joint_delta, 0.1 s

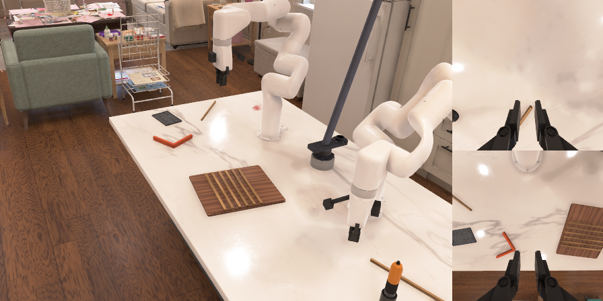R joints 26 -44 -17 135 -12 88 -166, 329 -330 1091, 0 0 -100, 0 100 0, 22. L joints 14 -43 -56 161 -43 55 -50, 284 503 868, 0 0 -100, -71 -71 0, 22. Camera 1141 1253 1740, -41 -77 -49, -89 46 2

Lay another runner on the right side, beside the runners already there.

L508500449468477513376500
